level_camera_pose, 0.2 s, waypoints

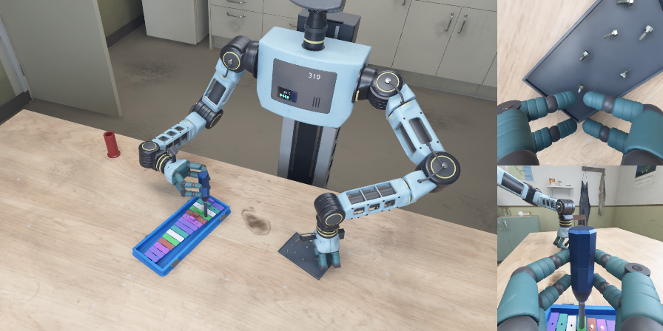R -112 833 833, 82 5 -57, -57 0 -82, 21, tips 19 -17 128, 19 20 131, -19 21 131, -19 -17 129. L 252 977 683, 10 99 2, -13 -1 99, 6, tips 18 11 109, 19 -11 109, -19 -11 109, -19 11 109. Base. Camera 987, 2 67 74, 100 -3 0
R472708458582505443443500418021t500500500i500500500m500500500r500500500 L563744421510599502487499599006t500500500i500500500m500500500r500500500 B500500500

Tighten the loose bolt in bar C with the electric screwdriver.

R471705459582505444444500417006t500522490i500462477m500462477r500534479 Lm500501500
